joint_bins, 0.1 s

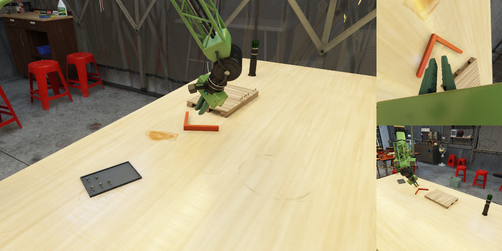R joints -10 58 87 36 52 -45, 901 257 72, -25 44 -86, -39 77 50, 12. Torso joints 688. Base. Camera 645 -668 506, 20 87 -45, 97 -23 0

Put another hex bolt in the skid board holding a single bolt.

131 125 138 131 126 134 29 128 128 128 128
